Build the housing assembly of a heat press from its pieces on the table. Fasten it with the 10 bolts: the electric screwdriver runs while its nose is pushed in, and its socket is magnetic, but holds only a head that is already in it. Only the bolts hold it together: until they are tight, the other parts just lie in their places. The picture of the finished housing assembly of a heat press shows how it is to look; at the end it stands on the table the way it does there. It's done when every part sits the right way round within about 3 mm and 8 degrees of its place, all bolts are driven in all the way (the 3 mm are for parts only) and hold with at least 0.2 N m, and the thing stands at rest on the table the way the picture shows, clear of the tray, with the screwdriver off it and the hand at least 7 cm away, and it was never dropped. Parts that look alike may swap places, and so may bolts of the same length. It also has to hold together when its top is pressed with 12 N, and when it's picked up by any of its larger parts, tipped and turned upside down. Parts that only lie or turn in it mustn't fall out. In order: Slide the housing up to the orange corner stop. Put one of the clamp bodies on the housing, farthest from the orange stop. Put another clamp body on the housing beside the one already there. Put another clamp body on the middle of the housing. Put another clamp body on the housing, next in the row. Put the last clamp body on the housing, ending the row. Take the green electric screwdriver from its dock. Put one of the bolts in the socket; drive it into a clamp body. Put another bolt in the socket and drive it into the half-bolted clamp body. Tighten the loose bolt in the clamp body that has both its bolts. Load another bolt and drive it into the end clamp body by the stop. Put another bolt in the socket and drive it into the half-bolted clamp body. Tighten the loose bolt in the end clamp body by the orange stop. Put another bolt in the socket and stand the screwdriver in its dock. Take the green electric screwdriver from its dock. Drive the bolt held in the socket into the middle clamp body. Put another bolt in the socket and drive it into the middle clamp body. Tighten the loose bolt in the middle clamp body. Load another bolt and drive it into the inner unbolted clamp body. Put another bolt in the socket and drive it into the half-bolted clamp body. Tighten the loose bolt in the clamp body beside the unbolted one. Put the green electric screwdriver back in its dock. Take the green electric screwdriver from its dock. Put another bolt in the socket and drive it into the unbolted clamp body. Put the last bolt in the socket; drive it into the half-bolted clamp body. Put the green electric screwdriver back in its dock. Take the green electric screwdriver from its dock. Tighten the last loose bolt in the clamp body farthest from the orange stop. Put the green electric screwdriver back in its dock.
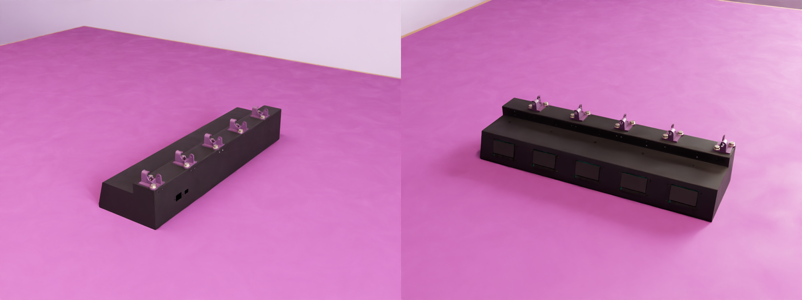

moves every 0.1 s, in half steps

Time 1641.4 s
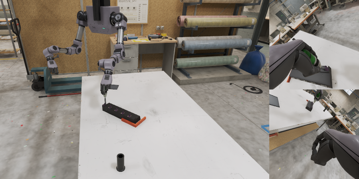C527 R318676663500600500556500417000t516541608i521550609m505544570r489540562l473538556e347636748 L447669565494600500513501599028t515479624i522437625m505436624r488457556l472460551e469626669

L503500500500500500500t500469490i500514494
L508500497503500506500t500470491i500514495m499515494
L515500492506500511500i500514496
L522502490509500517500t501468490i500514495m500516493
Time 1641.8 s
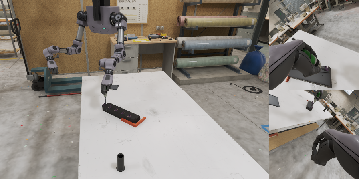C527 R318676663500600500556500417000t516541608i521550609m505544570r489540562l473538556e347636748 L448669564490599502513499599028t515479624i522437625m505436624r488457556l472460551e471625667

L526504489511500521500i500514495
L528506487511500523500t501470491i500514495m499515494
L528508487511500523500i500513495
L526510489512500522500t501471491i500513495
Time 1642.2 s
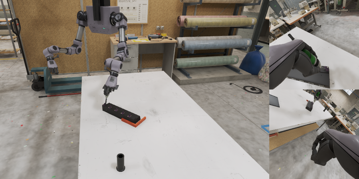C527 R318676663500600500556500417000t516541608i521550609m505544570r489540562l473538556e347636748 L452670562473596510514493599028t515480624i522437625m505436624r488457556l472460551e478621662

L525512487512500522500i500513495
L522512490510500519500t501470491i500513496
L517508493506500514500t501468490i500514495m500516493
L511504497505500507500t502466489i500515495m500517493
